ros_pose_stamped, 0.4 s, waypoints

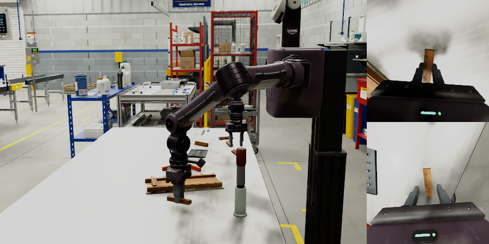R 241 -454 815, 0 0 -100, -95 -30 0, 46. L 481 278 793, 0 0 -100, 40 92 0, 21. Base. Camera 343 1623 1336, 9 -98 -19, -100 -9 -1
right_pose: {position: {x: 0.2412, y: -0.4540, z: 0.8149}, orientation: {x: 0.807, y: -0.591, z: -0.001, w: 0.001}}
right_gripper: {position: 0.0463}
left_pose: {position: {x: 0.4811, y: 0.2782, z: 0.7929}, orientation: {x: 0.202, y: 0.979, z: 0.000, w: 0.000}}
left_gripper: {position: 0.0211}
base: {forward: 0.0000, left: 0.0000, turn_left: 0.000}

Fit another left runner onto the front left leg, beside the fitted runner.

right_pose: {position: {x: 0.2415, y: -0.4542, z: 0.8146}, orientation: {x: 0.807, y: -0.591, z: -0.001, w: 0.002}}
left_pose: {position: {x: 0.5055, y: 0.2097, z: 0.8262}, orientation: {x: 0.352, y: 0.936, z: -0.012, w: 0.010}}
left_gripper: {position: 0.0000}
base: {forward: 0.0000, left: -0.0001, turn_left: 0.000}
